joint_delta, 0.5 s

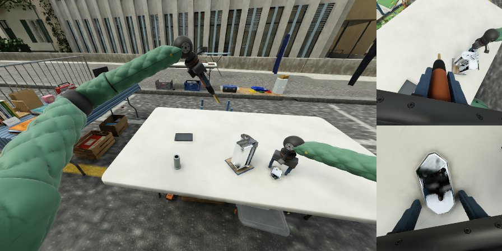R joints 73 67 -92 104 -101 74 -111, 710 -465 14, 0 0 -100, 52 86 0, 76. L joints 91 35 -69 97 -86 74 -2, 844 9 480, 27 -55 -79, -90 -43 0, 29. Torso joints 654. Base. Camera 152 9 672, 82 12 -56, 14 -99 0

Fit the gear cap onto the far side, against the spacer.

R498499499499498497500500 L500500501500500499500471 B500500500
